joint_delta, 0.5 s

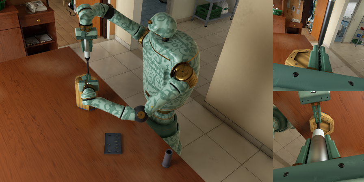R joints 134 19 -98 71 -108 131 -75, 522 -114 442, -1 0 -100, 98 -17 -1, 31. L joints 62 7 -45 67 -80 80 -98, 523 -104 267, -26 -97 0, -97 26 1, 3. Torso joints 281. Base. Camera 835 1080 1133, -38 -69 -62, -90 42 9

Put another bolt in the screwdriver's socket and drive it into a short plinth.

R499501501503500498503469 L503502504510503497510502
